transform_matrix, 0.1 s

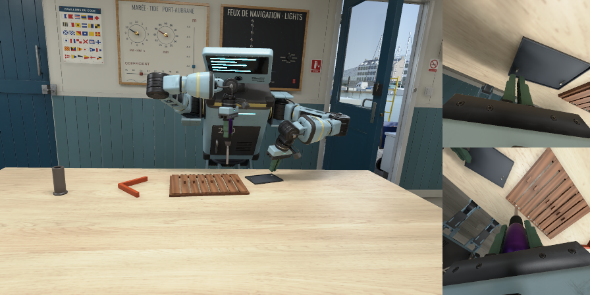R 397 -81 963, 0 0 -100, 87 -50 0, 34. L 392 140 801, -34 -15 -93, 41 -91 0, 6. Base. Camera 1620 -242 1194, -97 11 -23, 10 99 4
right matrix: 0.501 0.866 -0.001 0.397 0.866 -0.501 0.002 -0.081 0.001 -0.002 -1.000 0.963; gripper: 0.034
left matrix: 0.844 0.412 -0.343 0.392 0.383 -0.911 -0.152 0.140 -0.375 -0.003 -0.927 0.801; gripper: 0.006
base: 0.000 0.000 0.000

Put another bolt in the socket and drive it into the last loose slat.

right gripper: 0.000
left matrix: 0.847 0.404 -0.344 0.391 0.376 -0.915 -0.149 0.139 -0.375 -0.003 -0.927 0.797; gripper: 0.008
